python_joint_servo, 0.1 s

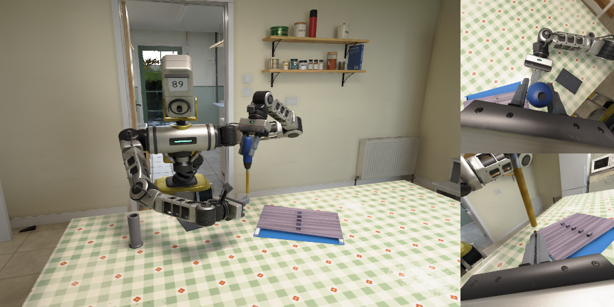R joints 58 -7 -57 46 -53 81 -87, 405 190 123, -57 81 -11, 82 57 -2, 2. L joints 109 64 -73 115 -69 86 4, 404 194 308, 31 -40 -86, -80 -60 -1, 34. Torso joints 307. Base. Camera 1322 -116 554, -93 25 -25, 26 96 0
right.servo_j([1.018, -0.124, -0.997, 0.811, -0.933, 1.420, -1.524])
right.gripper.move(0.002)
left.servo_j([1.896, 1.121, -1.272, 2.008, -1.207, 1.501, 0.073])
left.gripper.move(0.034)
torso.move(0.307)
base.move(0.000, 0.000, 0.000)

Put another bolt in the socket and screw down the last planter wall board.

right.servo_j([1.018, -0.123, -0.997, 0.812, -0.933, 1.420, -1.523])
right.gripper.move(0.000)
left.servo_j([1.883, 1.120, -1.271, 2.006, -1.200, 1.495, 0.039])
left.gripper.move(0.000)
